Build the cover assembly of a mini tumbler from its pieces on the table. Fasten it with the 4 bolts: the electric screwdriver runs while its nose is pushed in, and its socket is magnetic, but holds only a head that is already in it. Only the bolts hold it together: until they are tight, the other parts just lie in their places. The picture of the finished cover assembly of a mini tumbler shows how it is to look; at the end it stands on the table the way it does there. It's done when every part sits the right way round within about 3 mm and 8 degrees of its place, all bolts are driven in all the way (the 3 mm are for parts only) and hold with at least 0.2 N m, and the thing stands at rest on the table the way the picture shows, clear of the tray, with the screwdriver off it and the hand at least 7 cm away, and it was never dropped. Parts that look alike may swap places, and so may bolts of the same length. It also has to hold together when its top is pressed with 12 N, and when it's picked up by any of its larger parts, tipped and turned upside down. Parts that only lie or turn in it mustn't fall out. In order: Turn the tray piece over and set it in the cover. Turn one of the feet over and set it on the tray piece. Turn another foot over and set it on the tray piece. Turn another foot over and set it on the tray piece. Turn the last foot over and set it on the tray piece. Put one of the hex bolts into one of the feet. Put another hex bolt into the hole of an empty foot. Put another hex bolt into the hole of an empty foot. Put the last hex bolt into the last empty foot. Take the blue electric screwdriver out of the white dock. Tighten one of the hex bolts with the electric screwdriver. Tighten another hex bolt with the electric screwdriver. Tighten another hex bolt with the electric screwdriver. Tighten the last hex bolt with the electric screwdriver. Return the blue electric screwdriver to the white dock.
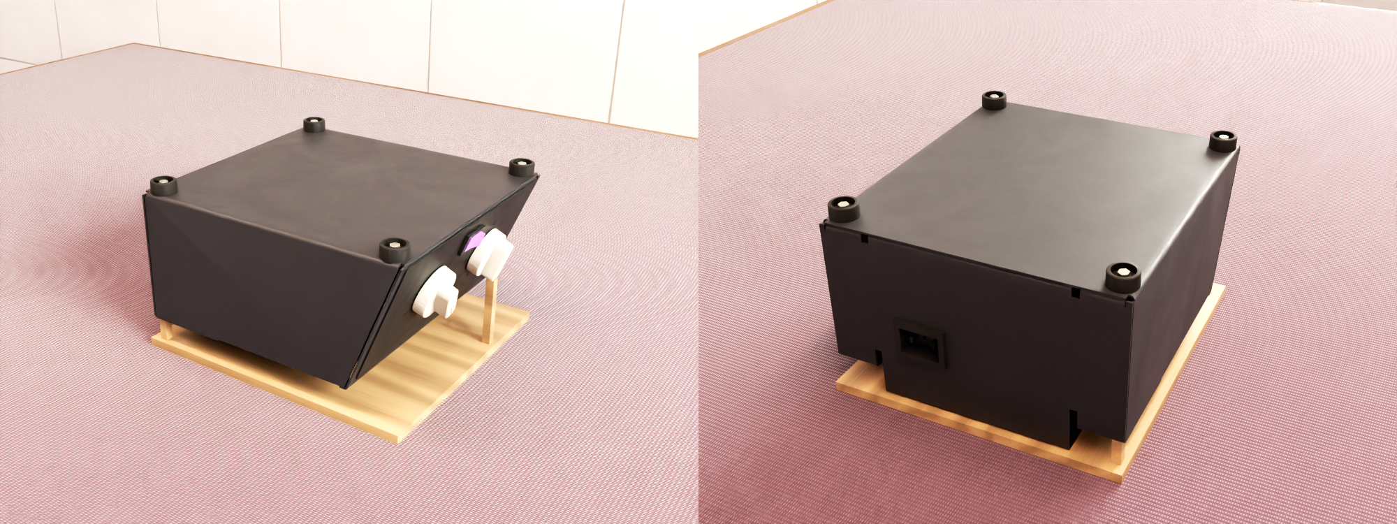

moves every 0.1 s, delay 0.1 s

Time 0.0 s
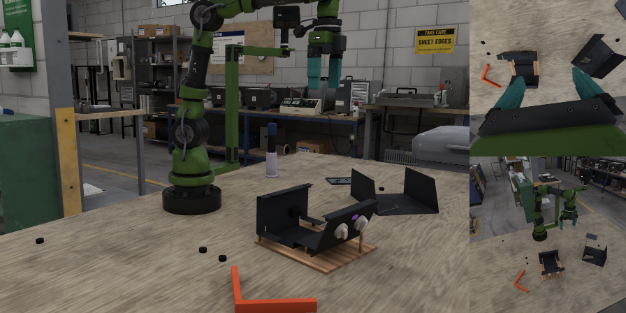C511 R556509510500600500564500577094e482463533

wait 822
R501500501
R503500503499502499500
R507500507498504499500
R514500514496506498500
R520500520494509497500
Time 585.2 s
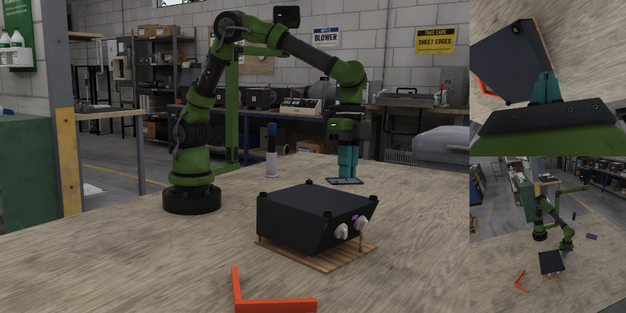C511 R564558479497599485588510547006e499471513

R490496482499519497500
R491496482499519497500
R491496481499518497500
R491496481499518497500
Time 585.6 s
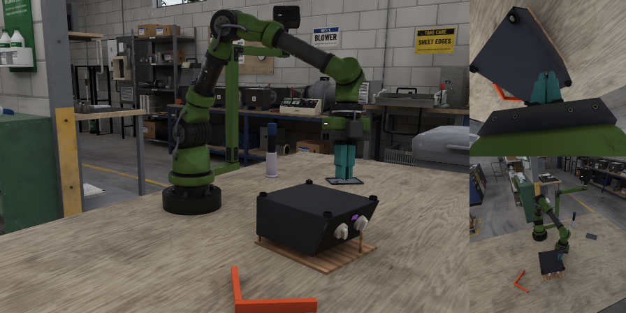C511 R560556471497599484598506520006e497471512

R490497481499518497500
R490497482499518497500
R492502484499515497500
R494509489499511498500
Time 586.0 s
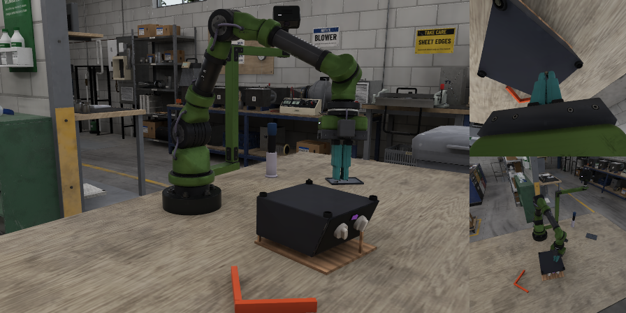C511 R556555463497599483600502493006e496471511

R496514494499506499500
R499514499
R500510500
R500504500500500500500
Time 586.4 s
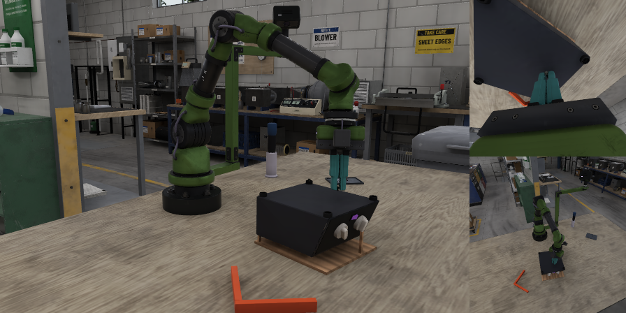C511 R555560461497598482599500486006e497472510

hold
hold
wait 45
R500501500
R500505500
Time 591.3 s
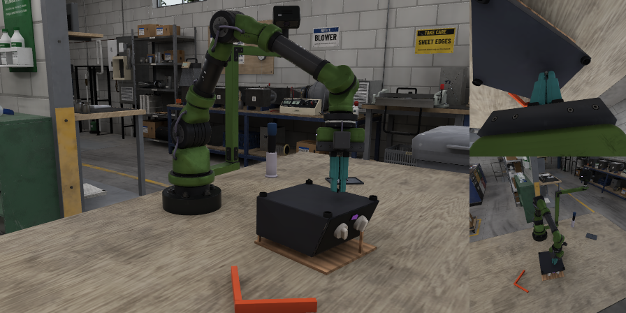C511 R555561461497598482599500486006e497472510

R499511500
R499511500e500503493
R500506500
hold
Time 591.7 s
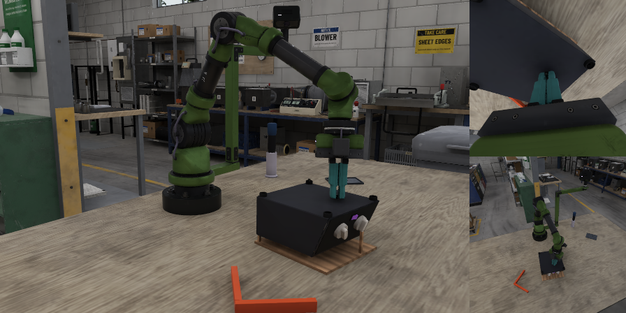C511 R554564461497598482599500485006e497473508

hold
hold
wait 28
R500500500501500500507
hold
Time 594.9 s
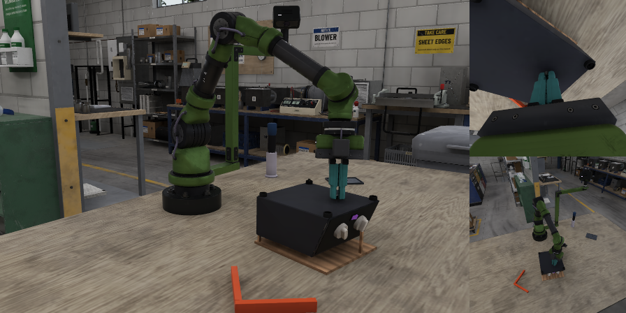C511 R554565461497598483599500486006e497473508

R500500500500500500500
hold
hold
hold
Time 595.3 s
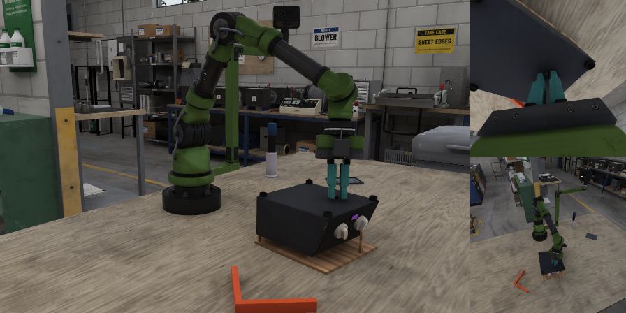C511 R554565461497598483599500486013e497473508

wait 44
R500498500
R500496500499500500500
R500495500494500501500
R500496500488500502500
R500497500485500502500
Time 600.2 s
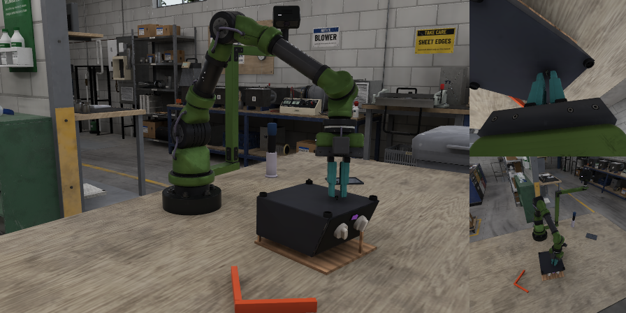C511 R554563461497598479599500486013e497472509

R500498500484500502500
R500497501484500502500
R500497501484500502500
R499498501484500503500
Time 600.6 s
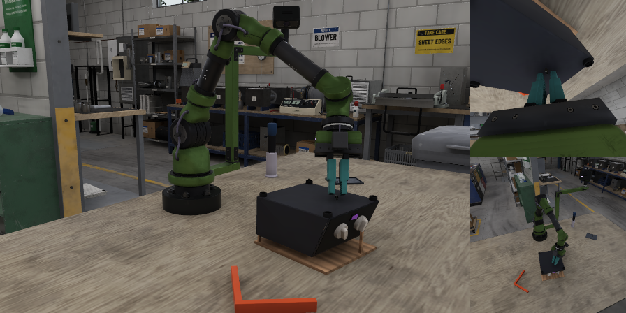C511 R554562461494590457599500486013e498470516

R500499501484500503500
R500499501484501502500
R500499501484501502500
R500499501484500503500
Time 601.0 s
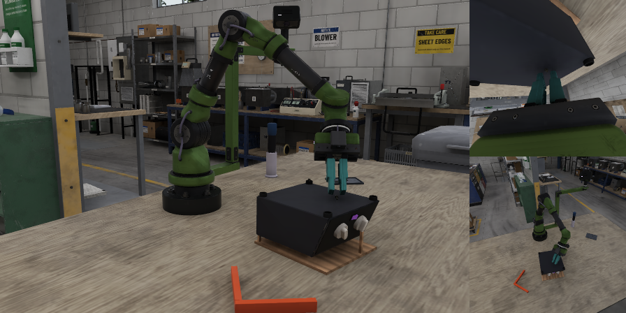C511 R554561461491577437599500485013e502470521

R500499501485500503500
R501499500489500501500
R500500500494500501500
R500500501497500500500
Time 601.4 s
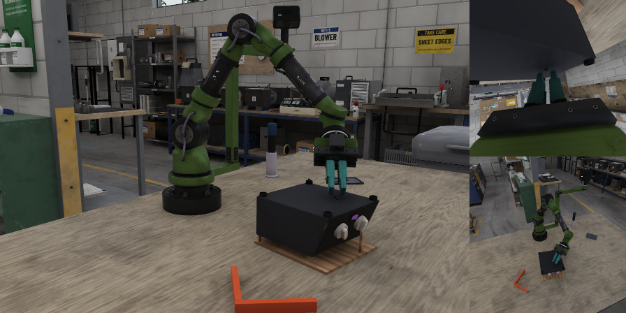C511 R555561462488562423599500485013e507472524

R500500501499500500500
hold
hold
hold
hold
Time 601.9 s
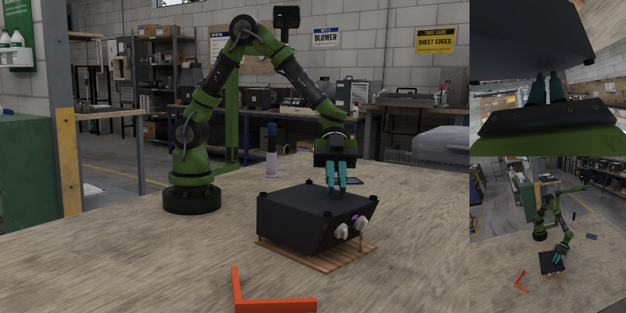C511 R555561462488560421599500485013e508473525

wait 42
R500502500
R500505499
R500506499
hold
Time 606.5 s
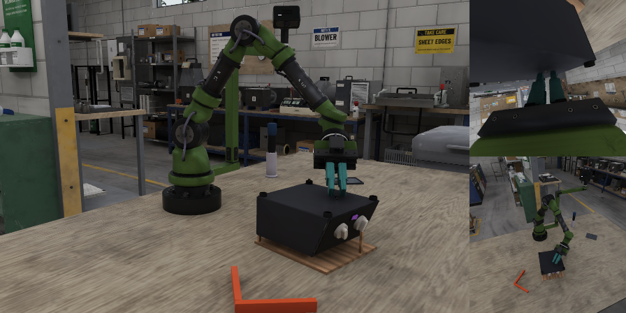C511 R555562462488560421599500485013e508473524

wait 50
R500500500500500500497
R500500500500500500496
R500500500500500500508
hold
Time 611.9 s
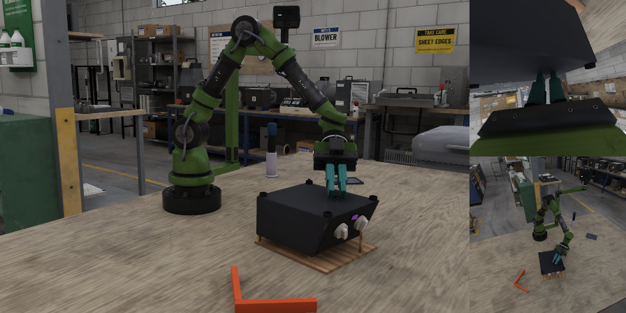C511 R555563462488560421599500485013e509473524

R500500500500500500497
R500500500500500500497
hold
R500500500500500500497
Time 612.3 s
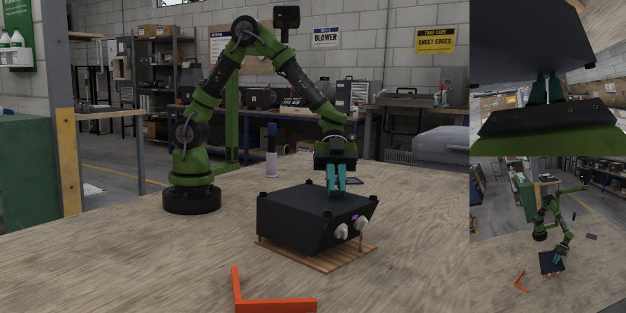C511 R555563462488560421599500485007e509473524

hold
hold
hold
hold
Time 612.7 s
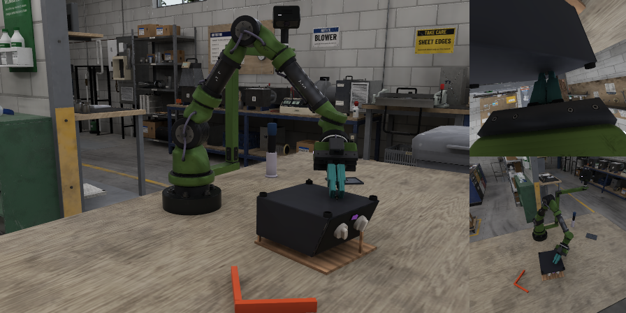C511 R555563462488560421599500485007e509473524

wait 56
R500499500
R500491500
R501482500502500500500
R503482499507500499500
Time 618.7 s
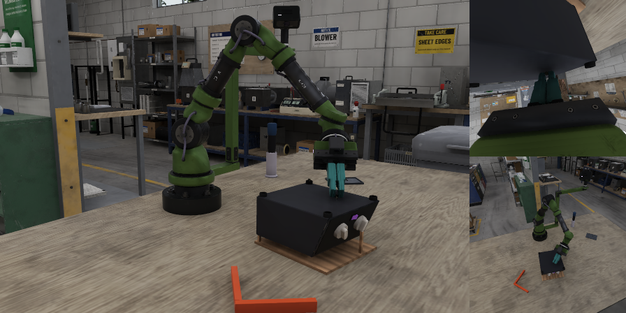C511 R555561462488560421599500485006e508473525

R506488497514500498500
R509492497517500497500
R510494497518500497500
R510495498519500497500
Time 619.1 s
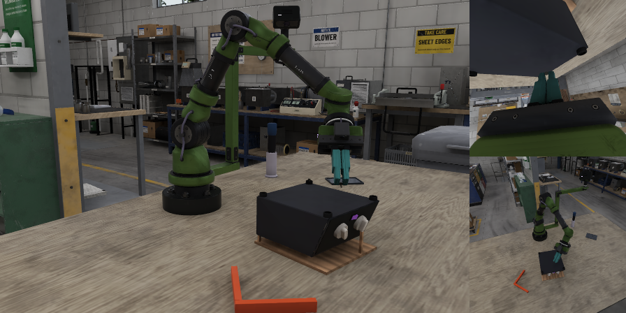C511 R557555461490573433599500485006e502470523

R509495498519500497500
R509496498519500497500
R509497498519499497500
R508498498518499497500
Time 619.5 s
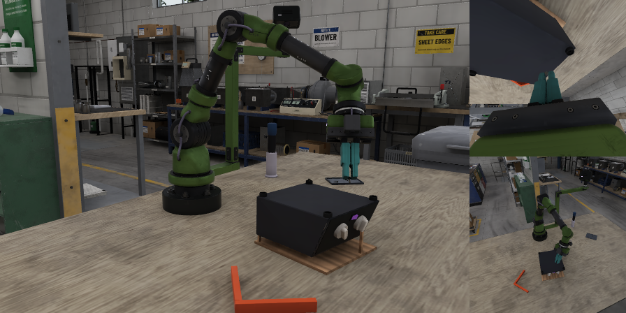C511 R561553460493590456599500485006e501471517

R509499499518500497500
R509501499519500498500
R509503498519500498500
R509505498518500497500
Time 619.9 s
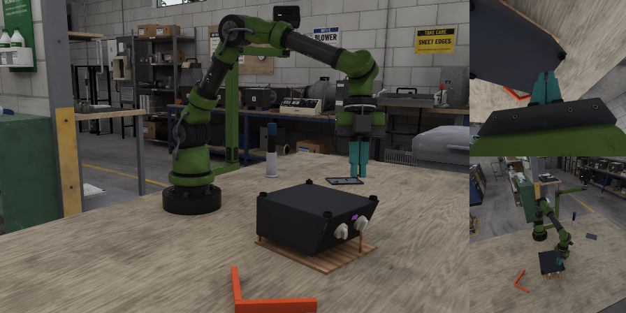C511 R565553460497598483599500485006e502475508

R509505498518500497500
R509506498519500497500
R509507498519500497500
R509507498518500497500
